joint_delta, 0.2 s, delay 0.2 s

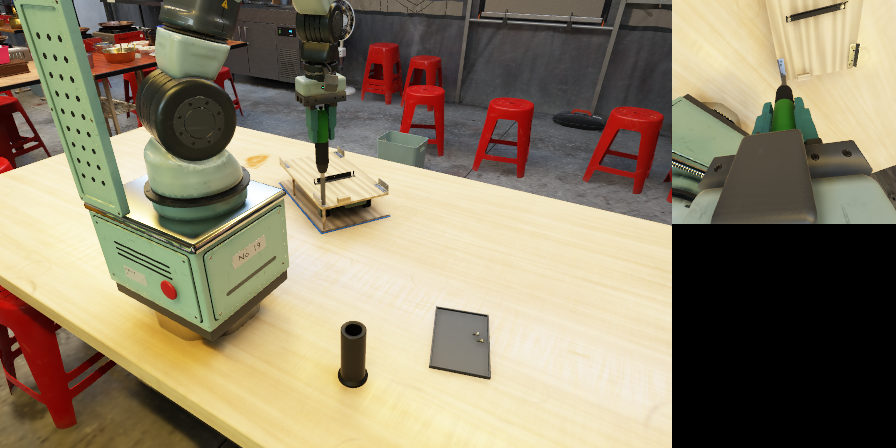R joints 23 18 24 132 -11 32 -48, 344 -32 243, 1 2 -100, 85 -53 0, 30. Camera -430 -567 579, 72 46 -51, 54 -84 -1

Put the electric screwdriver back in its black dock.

R530461517488540545463470
